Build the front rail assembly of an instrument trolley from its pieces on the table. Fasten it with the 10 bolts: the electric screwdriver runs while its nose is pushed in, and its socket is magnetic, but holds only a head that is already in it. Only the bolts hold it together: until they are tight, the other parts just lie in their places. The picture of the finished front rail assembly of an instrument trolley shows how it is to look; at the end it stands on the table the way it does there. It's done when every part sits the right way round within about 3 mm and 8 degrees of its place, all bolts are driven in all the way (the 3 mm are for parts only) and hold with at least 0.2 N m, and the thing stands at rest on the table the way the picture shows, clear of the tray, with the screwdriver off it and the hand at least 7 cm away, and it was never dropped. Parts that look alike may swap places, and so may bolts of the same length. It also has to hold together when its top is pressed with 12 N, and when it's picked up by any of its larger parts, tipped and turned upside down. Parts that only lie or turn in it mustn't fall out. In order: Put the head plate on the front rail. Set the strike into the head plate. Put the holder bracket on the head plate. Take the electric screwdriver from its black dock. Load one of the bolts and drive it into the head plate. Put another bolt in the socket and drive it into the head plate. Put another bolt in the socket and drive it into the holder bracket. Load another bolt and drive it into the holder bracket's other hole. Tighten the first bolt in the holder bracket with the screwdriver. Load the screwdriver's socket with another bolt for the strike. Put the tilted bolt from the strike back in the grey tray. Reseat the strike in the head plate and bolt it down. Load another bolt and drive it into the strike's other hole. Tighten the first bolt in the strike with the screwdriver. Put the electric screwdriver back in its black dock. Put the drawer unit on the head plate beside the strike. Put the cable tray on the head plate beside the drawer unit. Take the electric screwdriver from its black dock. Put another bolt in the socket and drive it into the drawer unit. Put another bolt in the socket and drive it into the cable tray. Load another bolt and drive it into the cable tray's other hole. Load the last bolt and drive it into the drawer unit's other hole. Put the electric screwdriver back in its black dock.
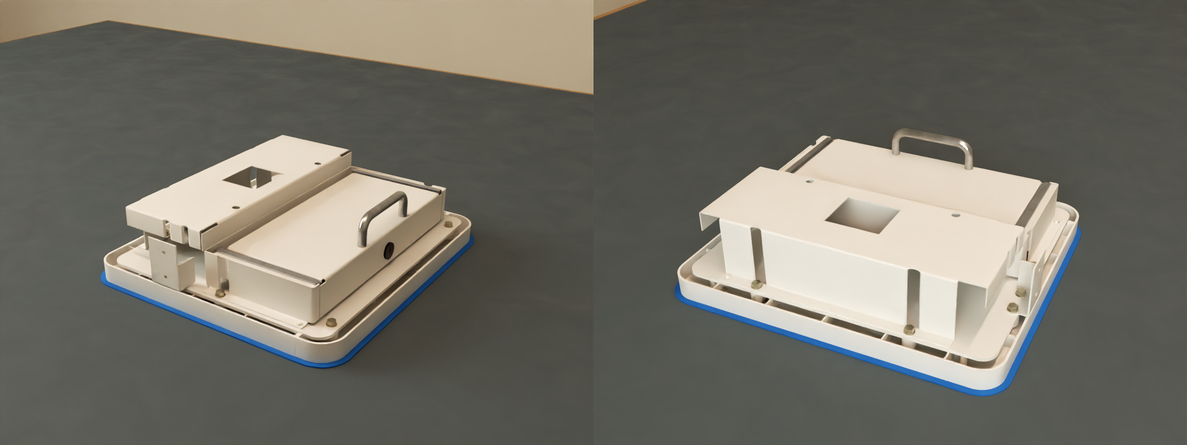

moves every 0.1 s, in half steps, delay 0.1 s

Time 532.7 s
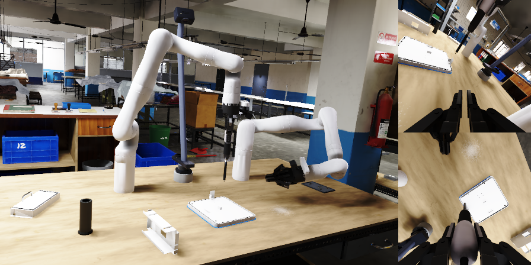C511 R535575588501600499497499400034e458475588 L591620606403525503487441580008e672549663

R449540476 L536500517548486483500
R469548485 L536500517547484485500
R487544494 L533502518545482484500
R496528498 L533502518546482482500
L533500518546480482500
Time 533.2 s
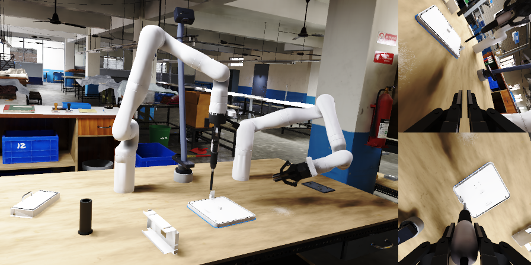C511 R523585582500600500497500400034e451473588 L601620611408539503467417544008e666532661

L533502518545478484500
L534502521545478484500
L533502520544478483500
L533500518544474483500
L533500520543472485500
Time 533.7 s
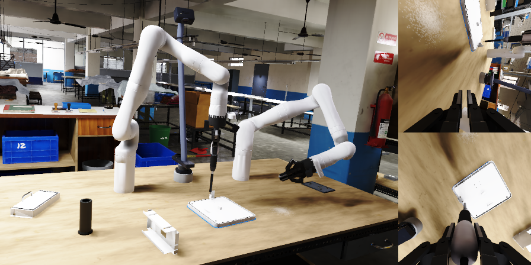C511 R523587582500600500497500400034e452473588 L610620616414551504449414498008e658519658

L533500520541474484500
L534502523541472484500
L532500522539470483500
L531500524539470483500
L532500522539470483500
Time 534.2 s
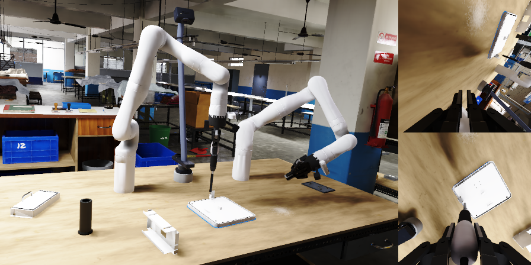C511 R523587582500600500497500400034e452473588 L618620621421561504444430457008e650509656

L531500524539466483500
L532500522537466482500
L531500524536466484500
L533500524535464483500
L530502525533462482500
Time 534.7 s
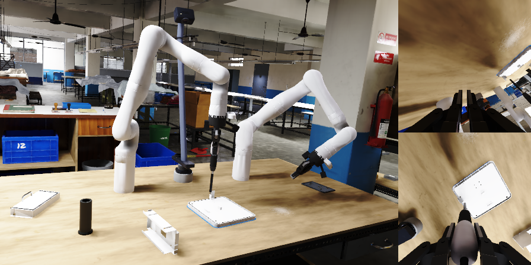C511 R523587582500600500497500400034e452473588 L627620628431572505457464417008e643501653

L528502525532462484500
L528500525532462484500
L528500525530462483500
L530500525530460483500
L529502527529458485500
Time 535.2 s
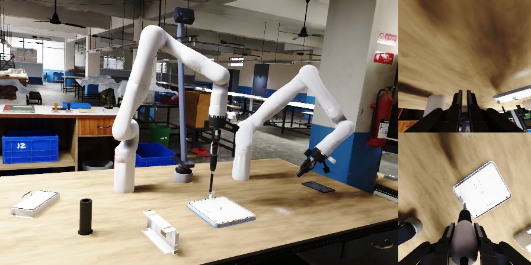C511 R523587582500600500497500400034e452473588 L635620634441581504487496401008e635496652

L528500525527458484500
L528500529526458483500
L527500526524456483500
L528500529523454484500
L527500526523456484500
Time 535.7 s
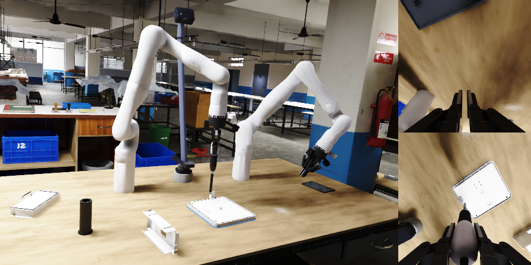C511 R523587582500600500497500400034e452473588 L642620641452588503529519406008e629491650

L528500529521456483500
L526500528518454484500e481486502
L527498531518452484500
L526498530518452484500
L526500530517452484500
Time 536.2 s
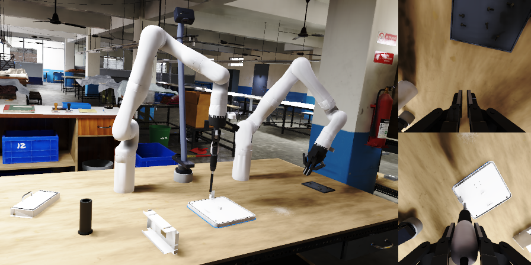C511 R523587582500600500497500400034e452473588 L649620647463593502565527429008e624488650

L526500530514452485500
L526502530512452484500
L525502532511452485500
L526500534510452485500
L526500534508450484500
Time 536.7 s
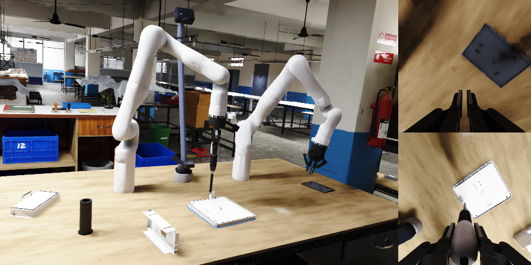C511 R523587582500600500497500400034e452473588 L657621656477597500594522474008e620486649

L525500532507450486500
L524504534505450485500
L523510535505450485500
L522526533502452486500
L520542527502458487500
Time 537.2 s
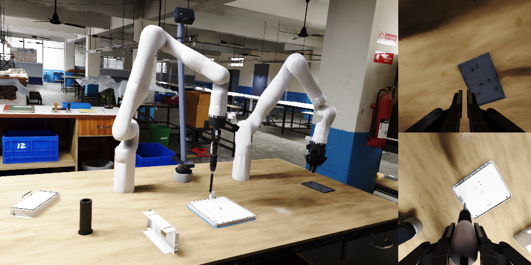C511 R523587582500600500497500400034e452473588 L664622665491600499597509521008e619485649

L512552521502472492500
L506554507502488496500
L500538500
L499514497501500498500
hold
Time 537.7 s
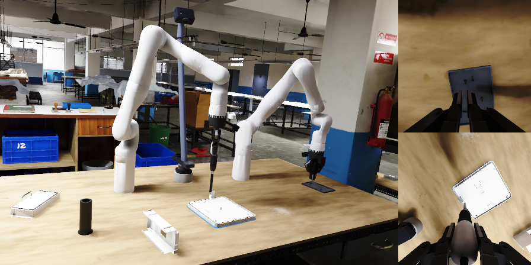C511 R523587582500600500497500400034e452473588 L667634669497600499591503542008e627491648

L498500499
L500500500
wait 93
L500502500
R506498507 L500512500500502500500
R512498517498500499500 L500522500500506500500
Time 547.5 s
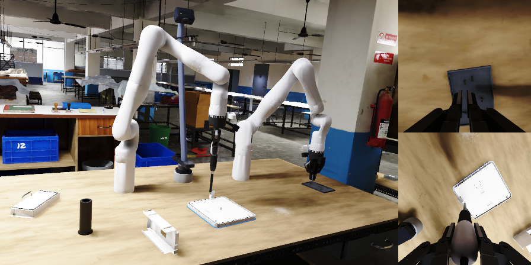C511 R523587582500600500497500400034e452473588 L667634669498600499591502542008e627490648

R514500518 L500528500500506500500
R509500513 L500528500498504499500
R506498507 L499524502
L499516502500502500500
R500502500 L501506498
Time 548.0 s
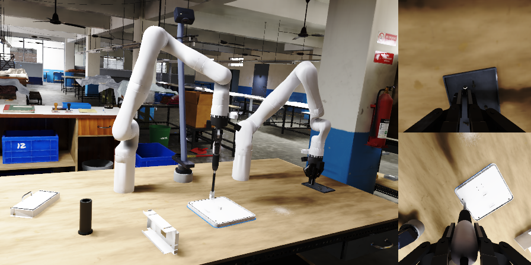C511 R526587585500600499497499400034e454474588 L667641669498600499592502538008e632494649

R500506500
R498512499
R498514499
R500516500
R503512499
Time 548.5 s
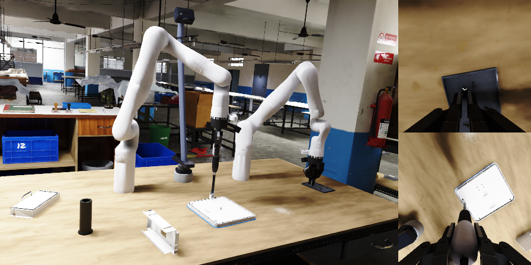C511 R526589586500600499497499400034e455474588 L667642669498600499593502538008e632494649

R500510500
R500506500 L500502500500500500495
R500502500
hold
hold
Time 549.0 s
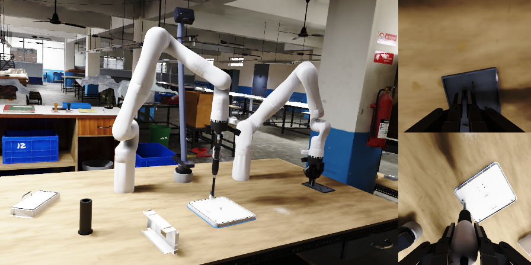C511 R526592586500600499497499400034e456475588 L667642669498600499593502538002e632494649

hold
hold
L498502499500500500508
hold
hold
hold
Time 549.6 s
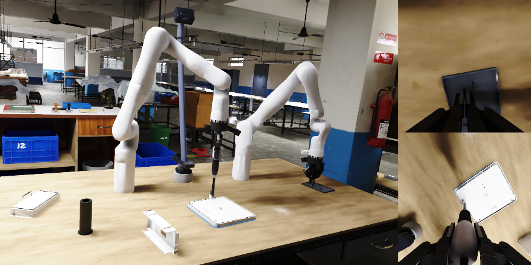C511 R526592586500600499497499400034e456475588 L667642669499600499593502538002e632494649

hold
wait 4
Le501510479
hold
hold
L500502500
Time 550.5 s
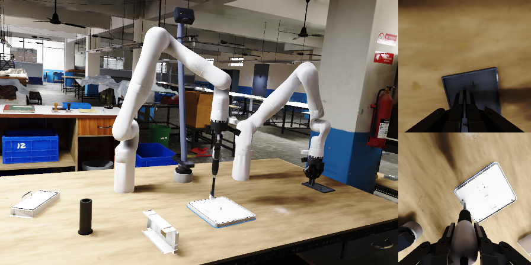C511 R526592586500600499497499400034e456475588 L667642669499600499593502538003e632495647

hold
hold
hold
hold
hold
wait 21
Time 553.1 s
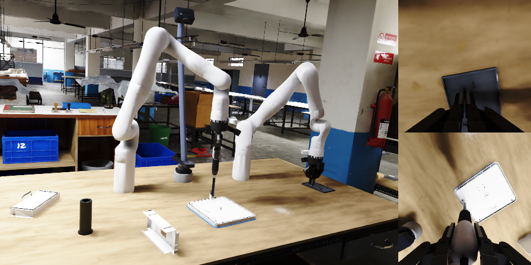C511 R526592586500600499497499400034e456475588 L667642669498600499593502538003e632495646

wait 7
R499502497
R498506495503500499500
R498508495504500500500
R499506497
R502504501
hold
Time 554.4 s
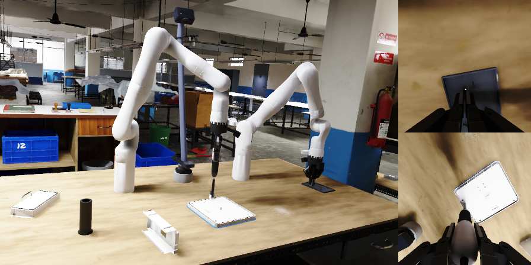C511 R526594585501600501497501400034e456475586 L667642669498600499593502538003e632495646

R498504504498500499500
R497504507496502498500
R497504507
hold
R497506501
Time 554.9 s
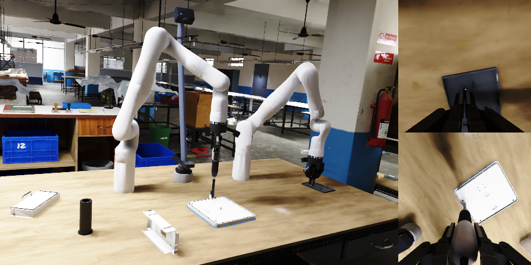C511 R526594586501600499496499400034e456475588 L667642669498600499593502538003e632495646

R497508501
hold
hold
hold
hold
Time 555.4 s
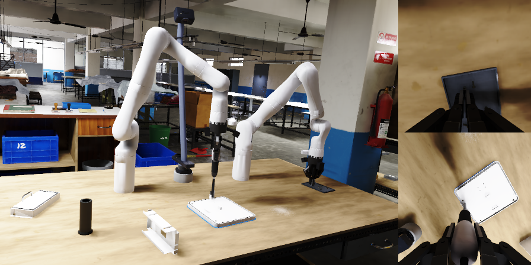C511 R525594586501600499496499400034e456475588 L667642669498600499593502538003e632495646

hold
hold
hold
hold
hold
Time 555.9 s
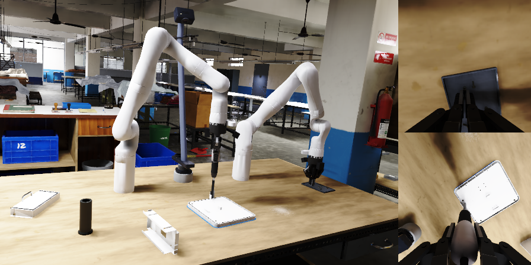C511 R525595586501600499496499400034e456475587 L667642669498600499593502538003e632495646

hold
hold
hold
hold
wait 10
R500492500
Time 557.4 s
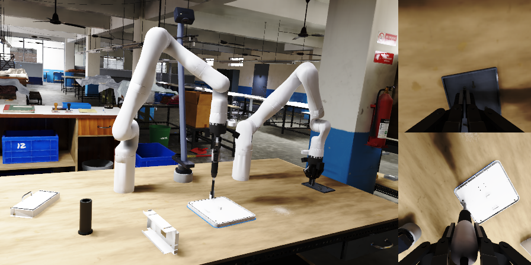C511 R525595586501600499496499400034e456475587 L667642669498600499593502538003e632495646

R500478500
R500464500
R500460500
R498466495
R492480480
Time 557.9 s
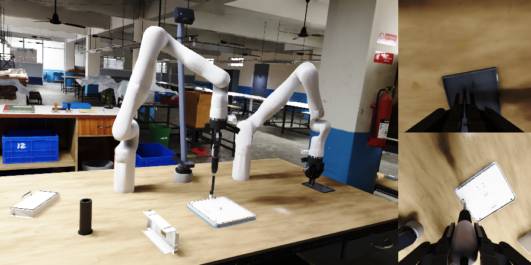C511 R525589586501600499496499400034e453474588 L667642669498600499593502538003e632495646

R488494474
R491500482502500501500
hold
hold
hold
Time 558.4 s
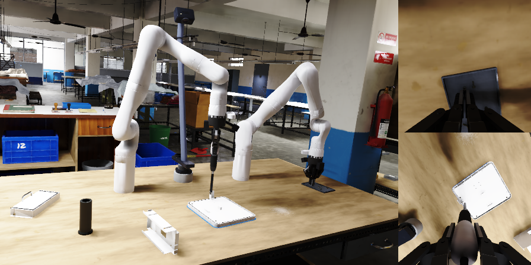C511 R523587582501600500496500400034e451473588 L667642669498600499593502538003e632495646

hold
hold
hold
hold
hold
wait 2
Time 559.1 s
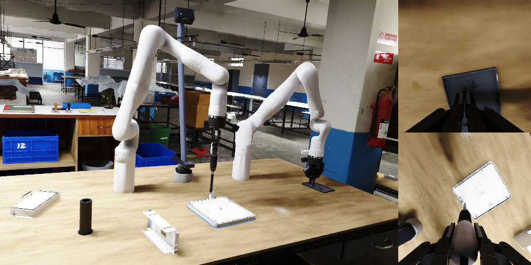C511 R523587582501600500496500400034e451473588 L667642669498600499593502538003e632495646

hold
hold
hold
hold
hold
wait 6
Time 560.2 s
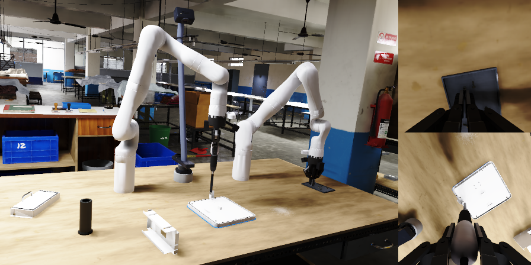C511 R523587582501600500496500400034e451473588 L667642669498600499593502538003e632495646

hold
hold
hold
hold
hold
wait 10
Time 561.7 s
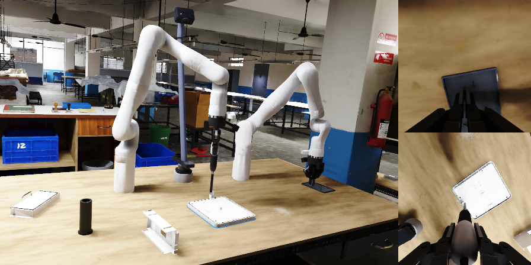C511 R523587582501600500496500400034e451473588 L667642669498600499593502538003e632495646

hold
hold
hold
hold
hold
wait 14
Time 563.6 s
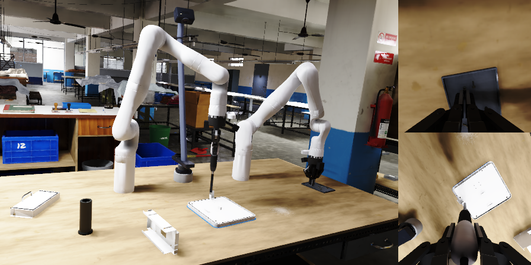C511 R523587582501600500496500400034e451473588 L667642669498600499593502538003e632495646

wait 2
R504498506
R508498515498500499500
R511498519
R509498513
R506498510
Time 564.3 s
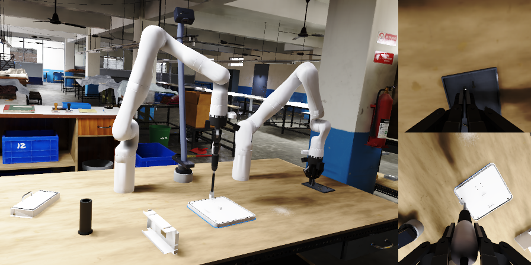C511 R525587585501600499496499400034e452473589 L667642669498600499593502538003e632495646

hold
R500500500
R499504497
R500510500
R500514500
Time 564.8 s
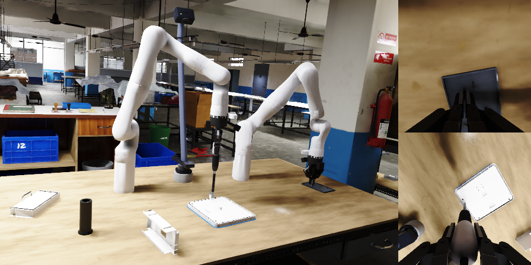C511 R525588586501600499496499400034e453474588 L667642669498600499593502538003e632495646

R500514500
R500514500
R500510500
R500506500
R500502500
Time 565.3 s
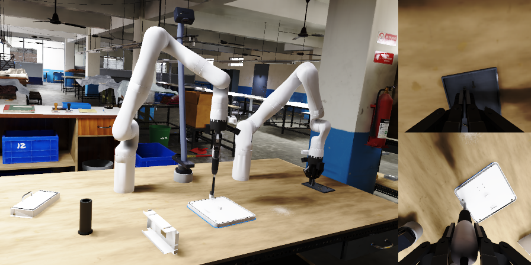C511 R526592586501600499496499400034e455474588 L667642669498600499593502538003e632495646

hold
hold
hold
hold
hold
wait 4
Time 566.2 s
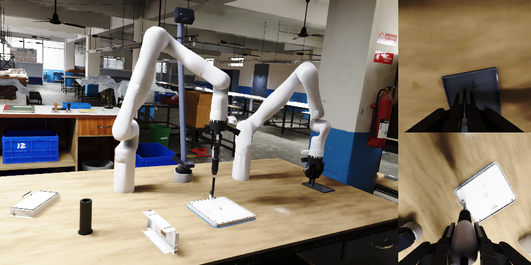C511 R525592586501600499496499400034e455474588 L667642669498600499593502538003e632495646

hold
hold
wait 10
R500500500
R500504500
R500508500
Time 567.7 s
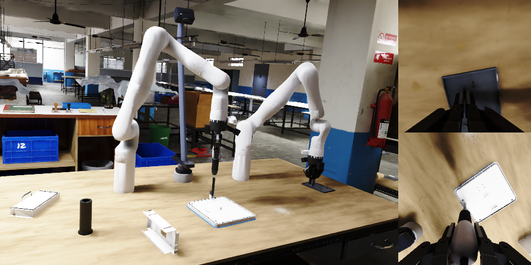C511 R526592586501600499496499400034e455474588 L667642669498600499593502538003e632495646

R500508500
R500506500
R500504500
R498504499
hold
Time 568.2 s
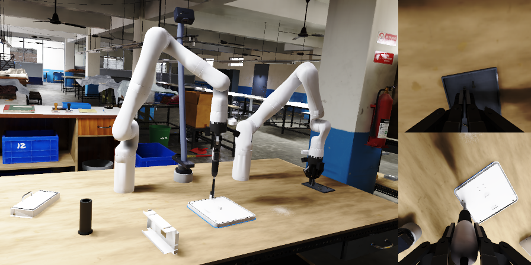C511 R526594586501600499496499400034e456475587 L667642669498600499593502538003e632495646

R496504498503500499500
hold
R497506501
hold
R497508501
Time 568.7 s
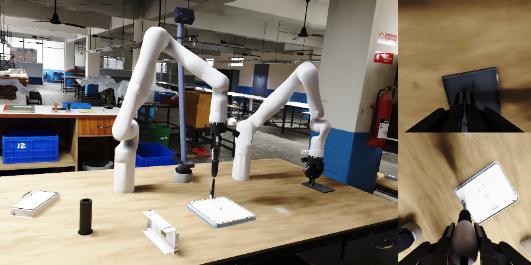C511 R525594585502600500496500400034e455475587 L667642669498600499593502538003e632495646

hold
hold
R499506502
hold
Re505504489
